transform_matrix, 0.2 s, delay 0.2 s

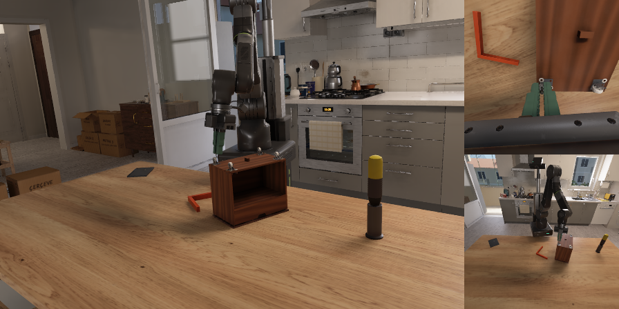R 478 58 224, 16 -8 -98, 43 90 -1, 6. Base. Camera 1569 683 503, -86 -45 -23, -45 89 -7
matrix: -0.890 0.426 0.165 0.478 0.417 0.905 -0.084 0.058 -0.185 -0.006 -0.983 0.224; gripper: 0.006
base: 0.000 0.000 0.000

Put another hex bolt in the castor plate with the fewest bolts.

matrix: -0.890 0.426 0.165 0.478 0.418 0.905 -0.084 0.058 -0.185 -0.006 -0.983 0.214; gripper: 0.000
